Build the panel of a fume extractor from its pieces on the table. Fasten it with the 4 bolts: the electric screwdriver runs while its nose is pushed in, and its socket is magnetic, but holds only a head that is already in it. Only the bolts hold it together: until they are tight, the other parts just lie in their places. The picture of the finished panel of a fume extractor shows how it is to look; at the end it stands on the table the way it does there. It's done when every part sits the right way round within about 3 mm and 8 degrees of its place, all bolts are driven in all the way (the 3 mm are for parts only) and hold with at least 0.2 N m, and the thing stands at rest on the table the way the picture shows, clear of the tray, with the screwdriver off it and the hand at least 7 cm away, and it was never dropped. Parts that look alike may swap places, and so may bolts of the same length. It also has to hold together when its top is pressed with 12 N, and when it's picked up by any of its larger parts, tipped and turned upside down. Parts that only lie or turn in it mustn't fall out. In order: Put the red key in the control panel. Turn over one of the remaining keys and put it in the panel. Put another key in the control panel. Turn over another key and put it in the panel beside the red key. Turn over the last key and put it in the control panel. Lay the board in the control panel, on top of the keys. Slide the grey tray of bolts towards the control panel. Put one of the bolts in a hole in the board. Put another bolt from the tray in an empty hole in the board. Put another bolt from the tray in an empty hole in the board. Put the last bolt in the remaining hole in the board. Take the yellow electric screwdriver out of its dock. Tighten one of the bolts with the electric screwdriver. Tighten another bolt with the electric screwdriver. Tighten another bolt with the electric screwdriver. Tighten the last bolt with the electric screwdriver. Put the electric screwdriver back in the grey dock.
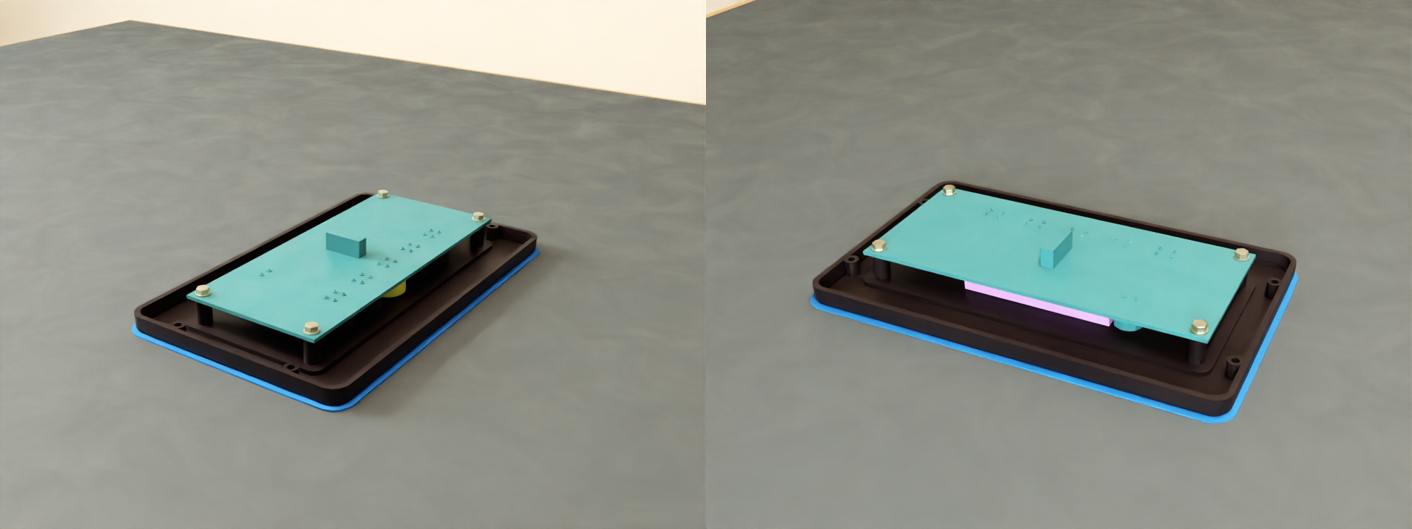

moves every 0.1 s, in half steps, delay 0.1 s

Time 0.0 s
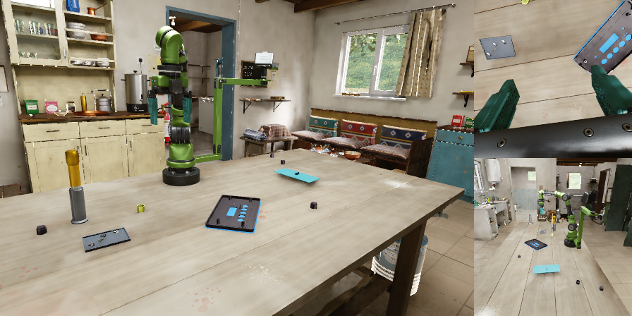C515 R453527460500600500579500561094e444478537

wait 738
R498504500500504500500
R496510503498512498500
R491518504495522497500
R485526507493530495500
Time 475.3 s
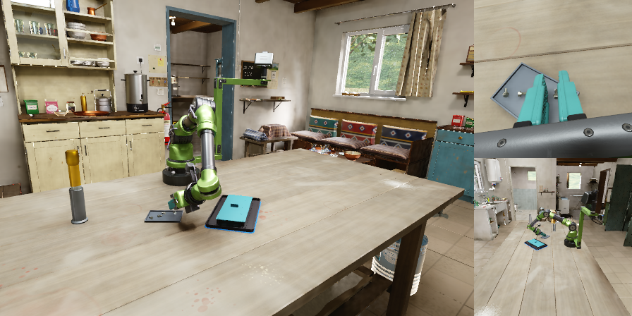C515 R451599472442553562573500568017e473520496

R500518500
R500514500
R500508500
R500506500
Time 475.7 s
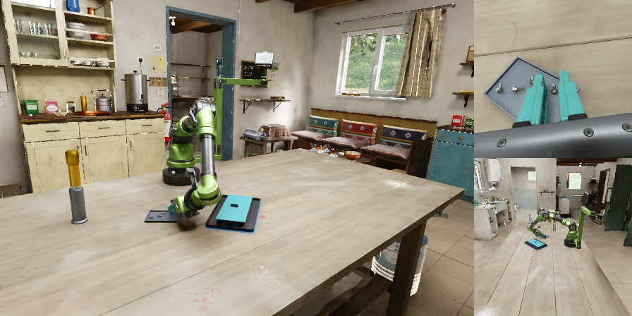C515 R451603472442553562573500568018e473522495

R500504500500500500503
hold
R500504500500500500482
hold
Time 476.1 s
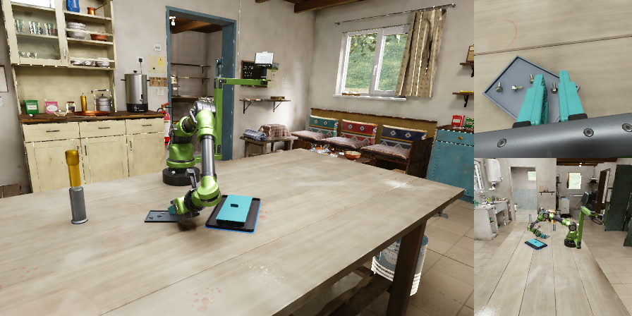C515 R451603472442553562573500568019e473523495

hold
hold
hold
hold
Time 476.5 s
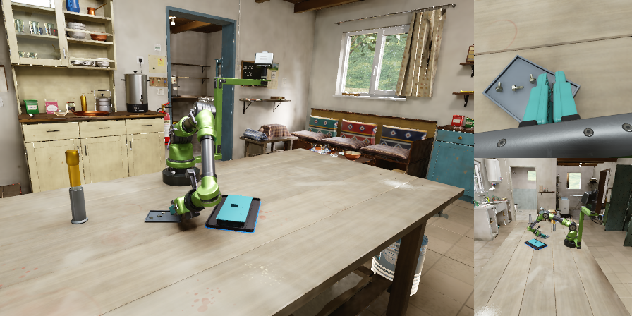C515 R451603472442553562573500568009e473523495

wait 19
R498500502
R498494502498500498500
R500480500
R502468500497500496500
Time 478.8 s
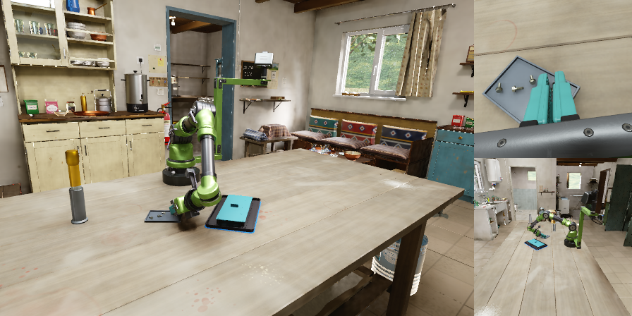C515 R451603472442553562573501568008e473522495

R505460497495498493500
R509456492490496492500
R516458489485492487500
R524466489482488479500
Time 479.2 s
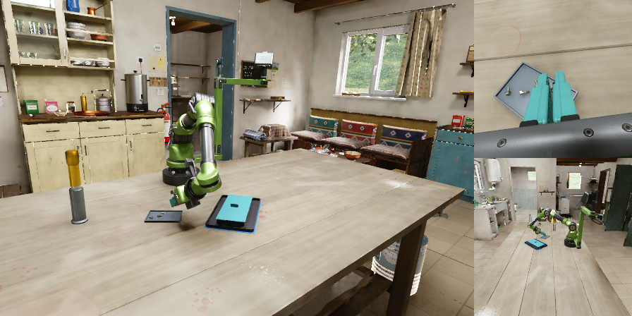C515 R452595471444559558572500569008e472514499

R534478485476482472500
R541490482471478467500
R547498478470476463500
R549500478472476461500
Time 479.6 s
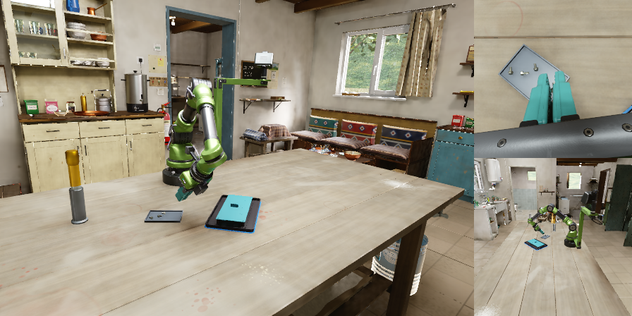C515 R459590468451577540563500578008e469502507

R549500478473476458500
R549500478475476458500
R548500476477476458500
R546500477479476455500
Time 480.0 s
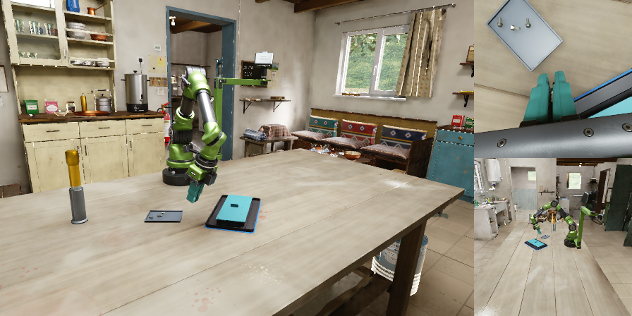C515 R469590463472595515548500588008e462492515

R549500478480476453500
R549500480482474453500
R545502481486476458500
R542506484488480462500
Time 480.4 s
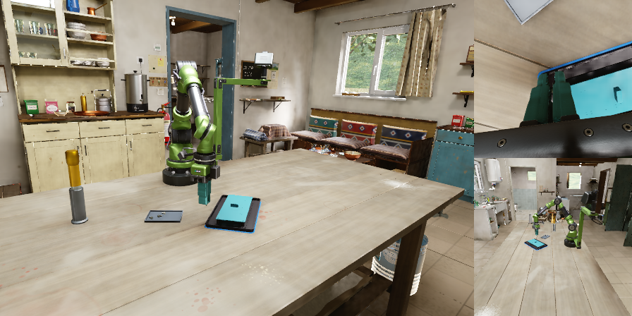C515 R480590459504600499531500595008e454488518

R532516487494484469500
R525522491495488476500
R515524495497494486500
R508524498499498494500
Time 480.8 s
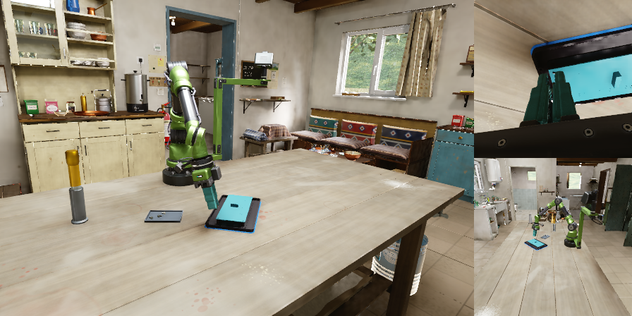C515 R487593456528596495518500598008e447489515

R502520502
R500512502
hold
R500502500
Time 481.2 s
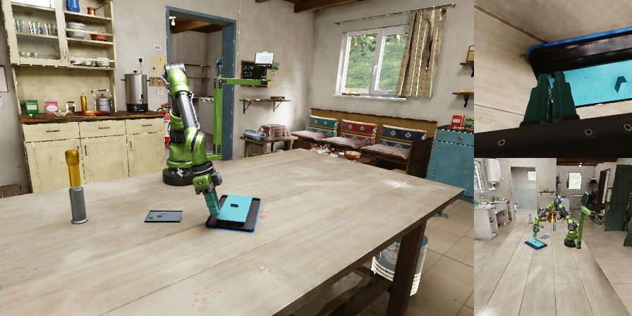C515 R488597456530595495517500598008e446491512

hold
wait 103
R500502500
R498506498
R498508498
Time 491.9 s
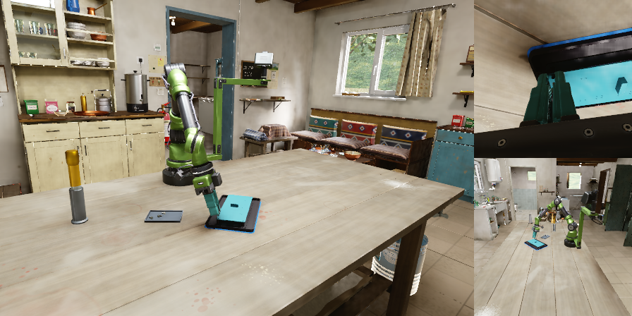C515 R488597456530595495517500598008e446491512

R500508498
R502506500
R500506500
hold
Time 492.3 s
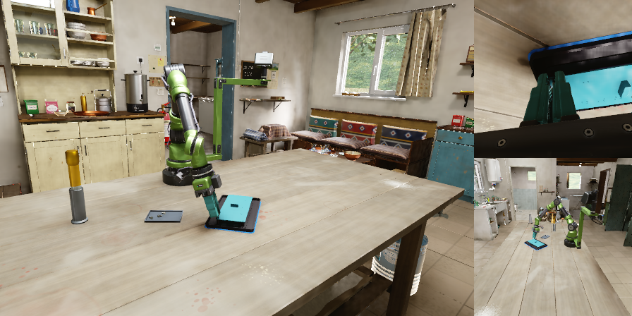C515 R488599455530595495517500598008e446492511

R500504500
R500504500
hold
hold
R500504502
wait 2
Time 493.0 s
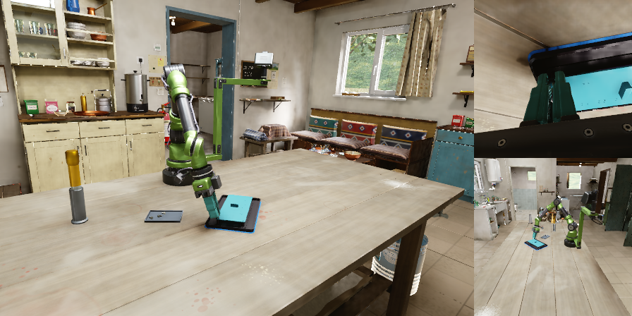C515 R488599455530595494518500598008e446492511

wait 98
R500502502
R500500502
R498498500
hold
hold
R500500500
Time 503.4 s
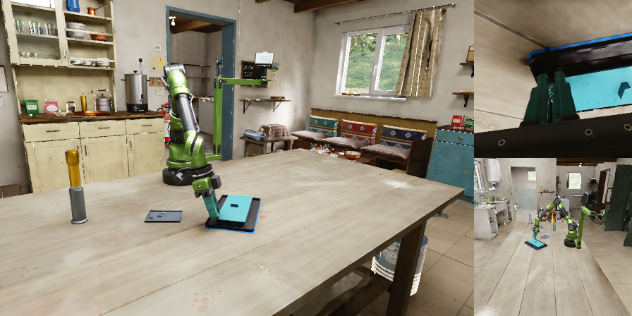C515 R488599455530595495518500598008e446492511

R500502502
R500504502
hold
R498504500
hold
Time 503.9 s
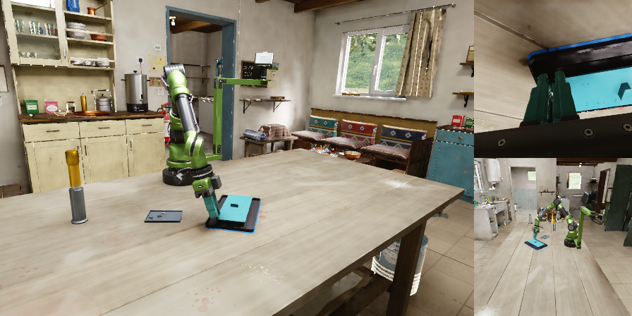C515 R488599456530595494518500598008e446492511

hold
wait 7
R500502500
hold
R500504500
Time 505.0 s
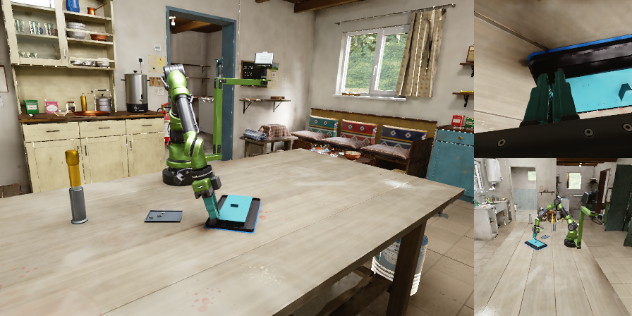C515 R488600456530595494518500598008e446492510

R500504500
R500504500
hold
R500500500500500500514
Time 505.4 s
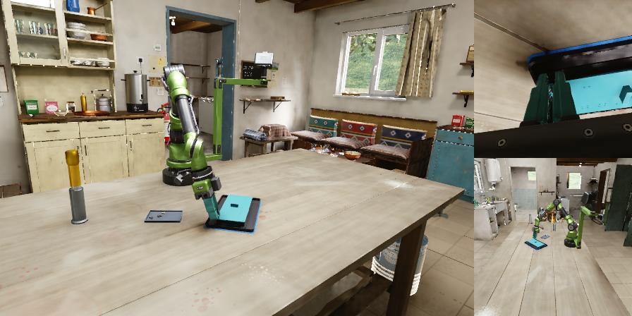C515 R488601456530595495517500598008e446493510

R500500500500500500506
hold
hold
hold
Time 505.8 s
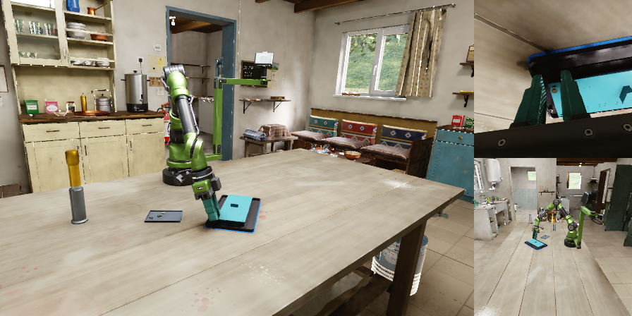C515 R488601456530595495518500598022e446493510

R500496500
R500492500500500500513
R500490500
R500492500
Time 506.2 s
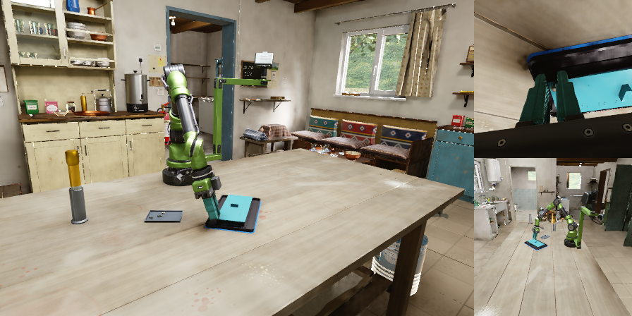C515 R488600456530595495518500598014e446492510

hold
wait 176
R500498500
R500492500
R500486500
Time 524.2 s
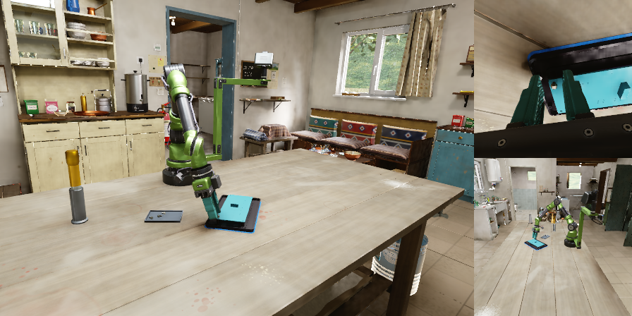C515 R488599456530595495518500598027e446492511

R498478500500502502500
R496472501501508504500
R490468500502516510500
R482472504505524515500
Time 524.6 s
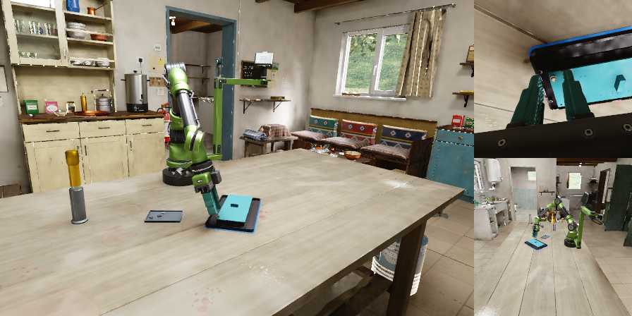C515 R488594456529596494520500598027e447490514

R474482505506532519500
R469492506509538523500
R467498507513544524500
R466498505515546526500
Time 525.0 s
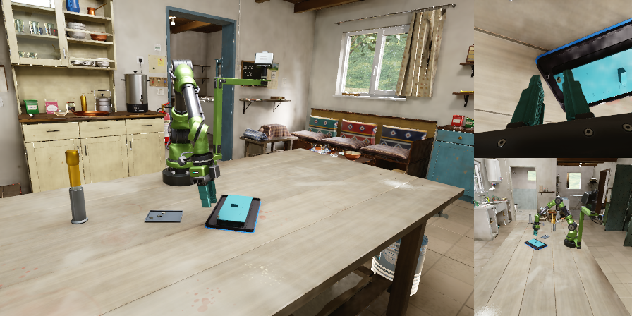C515 R482590457514599494542500591027e452487519

R464498505517546525500
R463498507519546523500
R463498507520546520500
R463500507522546518500
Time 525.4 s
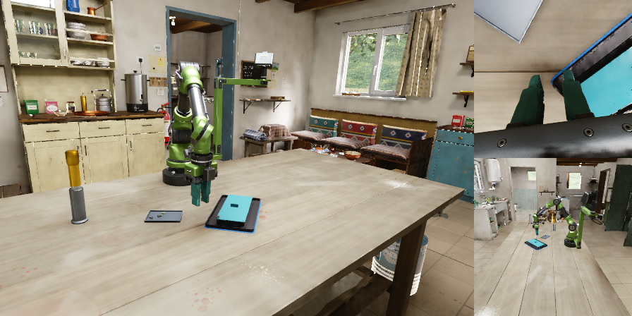C515 R475590458496600504570500571027e458489517

R463500507524546518500
R463498507525546515500
R465498509527546513500
R465498509526548509500
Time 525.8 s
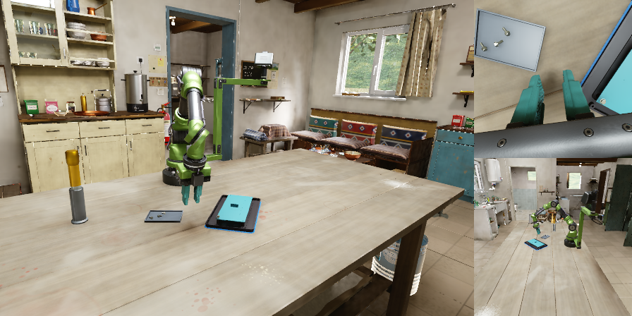C515 R467589460488596525590500543027e460494511

R463498507528546507500
R463498507529546504500
R465500509529546502500
R467500509529546500500
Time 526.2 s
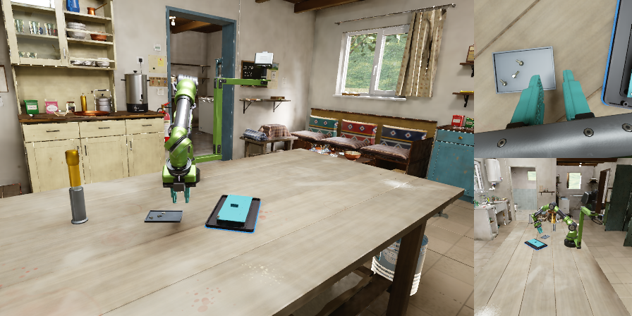C515 R459589461496588547600500509027e457502503

R469498506528546496500
R470498504529546494500
R468500504529546492500
R466500505527546491500
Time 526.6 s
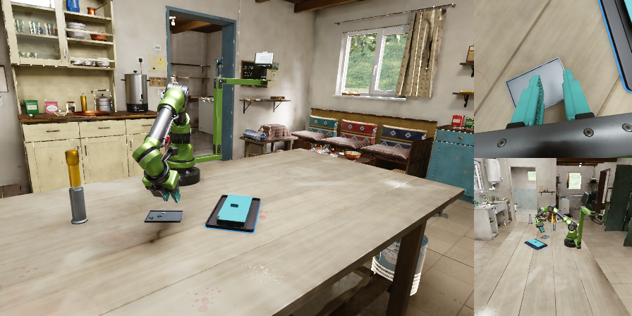C515 R452588463516576563597500475027e450509495

R469500506524544489500
R471504508522542487500
R477514507518534488500
R481520506514526489500
